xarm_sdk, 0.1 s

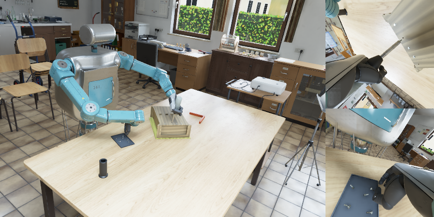R 351 17 28, -21 -14 -97, -76 64 7, 3, tips 17 34 107, 18 60 108, 6 43 74. L 648 237 213, 78 45 -43, -21 84 50, 0, tips 36 -65 102, 19 -34 73, 5 -34 71. Base. Camera 1308 -997 841, -51 76 -40, 80 59 10
right.set_servo_cartesian([351.4, 16.5, 28.1, 175.6, -13.8, -129.0])
right.set_gripper_position(27)
right.move_thumb(17.4, 33.8, 106.6)
right.move_index(18.1, 60.1, 107.7)
right.move_middle(6.4, 43.5, 74.3)
left.set_servo_cartesian([647.8, 236.6, 212.7, 130.6, 48.8, 152.6])
left.set_gripper_position(0)
left.move_thumb(36.5, -65.2, 101.8)
left.move_index(19.2, -34.2, 72.6)
left.move_middle(5.5, -34.1, 71.4)
base.move(0.0, 0.0, 0.0)

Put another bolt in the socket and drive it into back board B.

right.set_servo_cartesian([351.4, 16.7, 22.9, 175.5, -13.8, -129.1])
right.set_gripper_position(24)
right.move_index(18.3, 60.3, 108.4)
right.move_middle(6.3, 43.7, 73.7)
left.set_servo_cartesian([647.5, 235.8, 210.5, 131.0, 48.6, 152.9])
left.move_thumb(34.5, -69.3, 99.6)
left.move_index(21.2, -43.6, 54.6)
left.move_middle(5.6, -42.1, 54.4)
base.move(0.0, -0.2, 0.0)
